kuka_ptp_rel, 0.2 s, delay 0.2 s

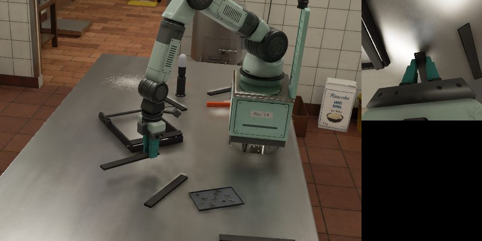R joints -35 53 5 107 -13 20 9, 355 262 56, 0 0 -100, -66 75 0, 25. Camera 143 1740 874, 7 -90 -42, -99 -11 6

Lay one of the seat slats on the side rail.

PTP_REL {A1 -0.34, A2 -1.19, A3 -2.60, A4 0.18, A5 5.42, A6 0.89, A7 7.71}
GRIP(17.5)
